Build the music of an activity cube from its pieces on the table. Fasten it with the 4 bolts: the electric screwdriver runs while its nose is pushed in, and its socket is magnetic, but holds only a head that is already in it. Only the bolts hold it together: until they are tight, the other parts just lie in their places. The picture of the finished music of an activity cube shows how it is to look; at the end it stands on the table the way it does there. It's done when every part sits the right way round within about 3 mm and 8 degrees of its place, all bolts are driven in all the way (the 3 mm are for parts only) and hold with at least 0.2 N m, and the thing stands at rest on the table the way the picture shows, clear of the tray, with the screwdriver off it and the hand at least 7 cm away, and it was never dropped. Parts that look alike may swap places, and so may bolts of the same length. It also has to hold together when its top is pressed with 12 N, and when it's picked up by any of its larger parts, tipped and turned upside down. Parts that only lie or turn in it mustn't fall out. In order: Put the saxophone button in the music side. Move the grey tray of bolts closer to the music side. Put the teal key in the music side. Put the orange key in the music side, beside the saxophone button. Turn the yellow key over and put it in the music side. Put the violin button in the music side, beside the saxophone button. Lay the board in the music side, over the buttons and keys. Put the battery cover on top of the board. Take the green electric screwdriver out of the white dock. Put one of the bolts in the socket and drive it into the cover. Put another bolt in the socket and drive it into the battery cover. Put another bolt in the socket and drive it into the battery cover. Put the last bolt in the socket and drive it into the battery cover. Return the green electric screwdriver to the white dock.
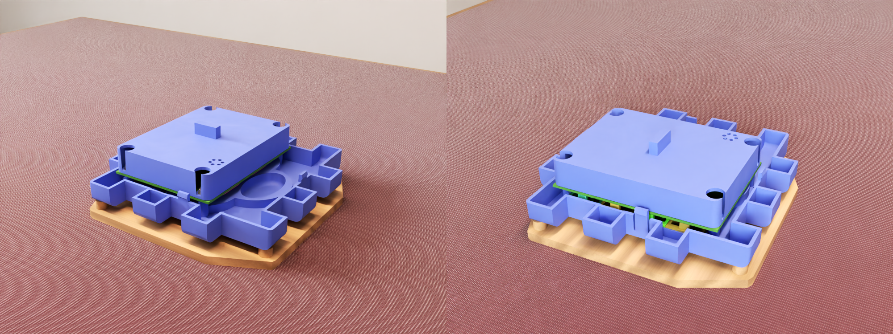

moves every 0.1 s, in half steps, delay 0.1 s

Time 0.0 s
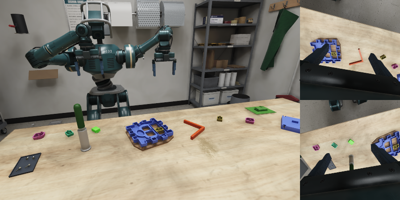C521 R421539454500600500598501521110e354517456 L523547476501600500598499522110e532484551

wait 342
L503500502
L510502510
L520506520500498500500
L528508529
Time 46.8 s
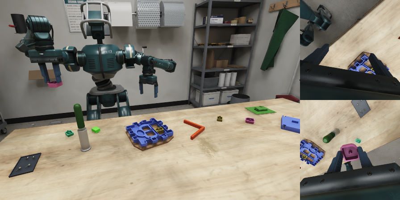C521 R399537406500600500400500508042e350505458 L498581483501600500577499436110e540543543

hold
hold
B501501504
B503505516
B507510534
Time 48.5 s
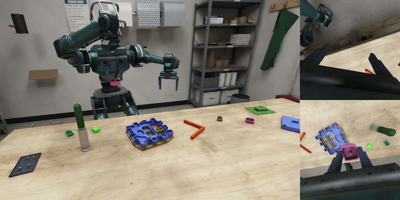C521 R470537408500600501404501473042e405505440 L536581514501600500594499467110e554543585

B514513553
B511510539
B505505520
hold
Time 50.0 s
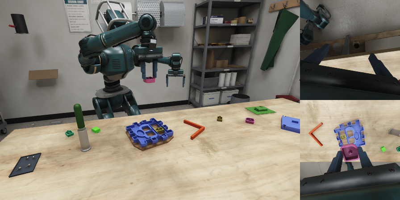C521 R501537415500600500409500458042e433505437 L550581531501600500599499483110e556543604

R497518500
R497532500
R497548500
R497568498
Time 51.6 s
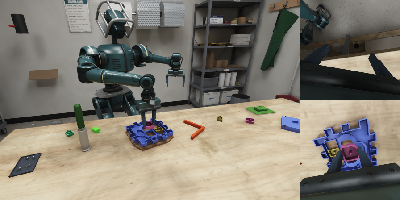C521 R499597415500600500409500458042e427533431 L550581531501600500599499483110e556543604

R500520500
R500508500
hold
hold
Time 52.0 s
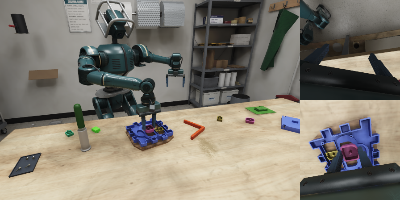C521 R499601415500600500409500458042e427535432 L550581531501600500599499483110e556543604

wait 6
R502502501
R503504500
R504508501
R504508501
R506510502
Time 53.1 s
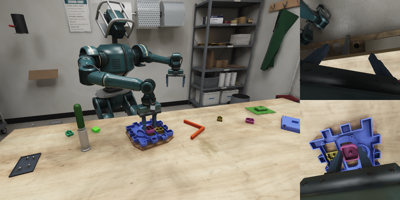C521 R500602415500600500409500458042e427536432 L550581531501600500599499483110e556543604

R506510502
R505510504501498498500
R503510502
R504508501
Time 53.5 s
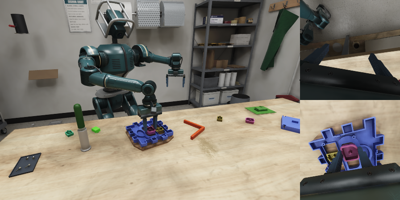C521 R501604416501600501409501458042e429537433 L550581531501600500599499483110e556543604

R504506501
R503506500
R498508499
R498508499
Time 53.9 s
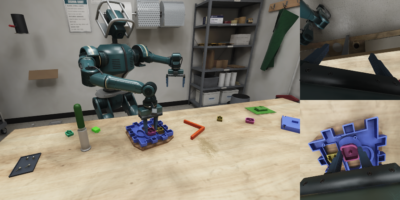C521 R502605416501600501409501458042e429538433 L550581531501600500599499483110e556543604

R500506500
R500510500
R500514500
R500500500
hold
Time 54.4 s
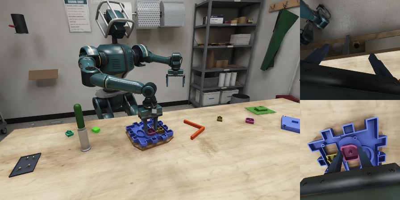C521 R501606416501600501409501458042e429538433 L549581531501600500599499483110e556543604

hold
hold
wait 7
R500498500
R499498502498500499500
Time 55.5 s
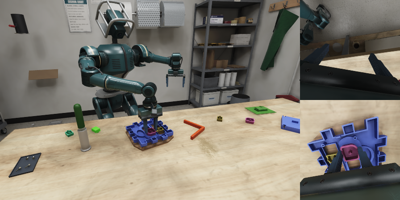C521 R501606416501600501409501458042e429538433 L550581531501600500599499483110e556543604

hold
R499500502
R502502501
R502506501
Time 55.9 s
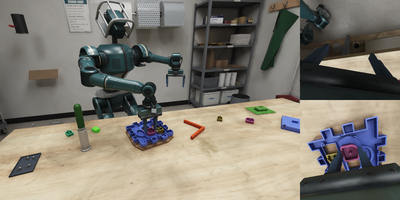C521 R501605416501600500409501458042e429538433 L550581531501600500599499483110e556543604

R500508500
R497508500
R499508502
R500510500
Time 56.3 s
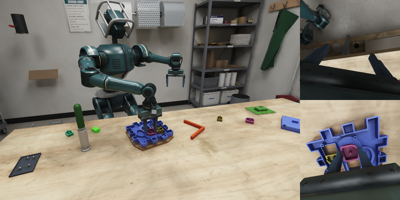C521 R501607416501600500409501458042e429539433 L550581531501600500599499483110e556543604

R500512500
R500512500
R500510500
R500508500
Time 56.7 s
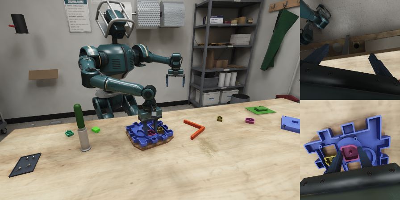C521 R501609416501600500409501458042e429540433 L550581531501600500599499483110e556543604

R500506500
hold
R500500500
hold
hold
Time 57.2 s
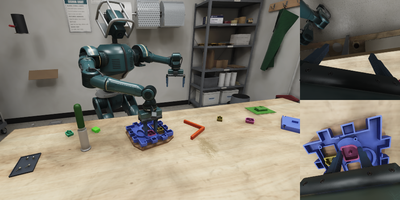C521 R501609416501600500409501458042e429540434 L550581531501600500599499483110e556543604

hold
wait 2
R500500500500500500514
R500500500500500500505
hold
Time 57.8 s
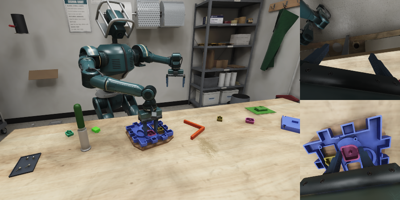C521 R501609416501600500409501458050e429540433 L550581531501600500599499483110e556543604

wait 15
R500496500
R500488500
R498472499
R498456499
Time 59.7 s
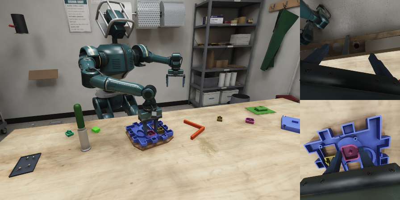C521 R501608416501600500409501458047e429539433 L550581531501600500599499483110e556543604

R494446495
R484442488500500500540
R469446474500502500540
R454454465500502500540
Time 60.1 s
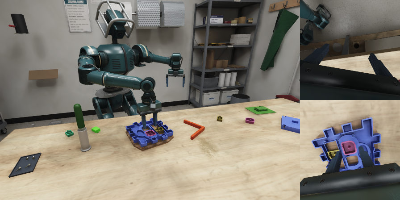C521 R500598415501600500409501458052e426534431 L550581531501600500599499483110e556543604

R440474454
R428488442
R420500436502502501500
R418500432
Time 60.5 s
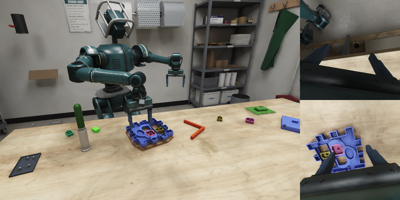C521 R488591405501600500409501458088e415531428 L550581531501600500599499483110e556543604

R414500431
R413498433500502500500
R413500433
R417500431499502502500
